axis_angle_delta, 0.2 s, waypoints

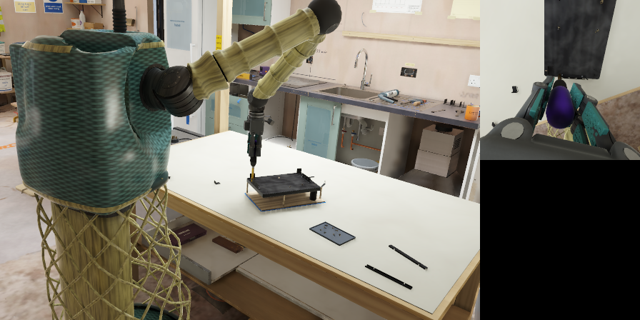R 542 -262 222, -2 1 -100, -80 -60 1, 32. Base. Camera -1014 -1028 800, 83 44 -34, 48 -87 4

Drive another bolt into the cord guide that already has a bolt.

position: 0.0 0.0 -0.4; rotation: 0.98 -0.11 -0.18 0.3; gripper: 0.0
base: 0.0 0.0 0.0
